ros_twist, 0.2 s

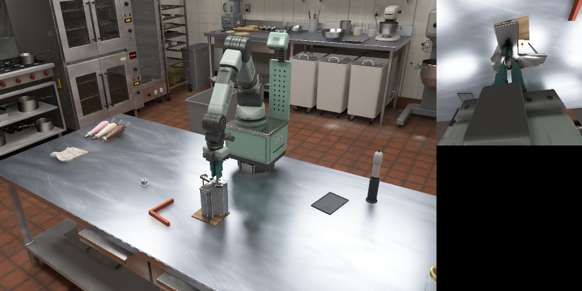R 461 90 194, 0 0 -100, -1 -100 0, 14. Camera 1507 891 947, -72 -54 -43, -59 81 -4

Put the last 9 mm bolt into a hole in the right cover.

twist: {linear: {x: 0.001, y: 0.000, z: -0.015}, angular: {x: 0.00, y: 0.00, z: 0.00}}
gripper: {position: 0.014}
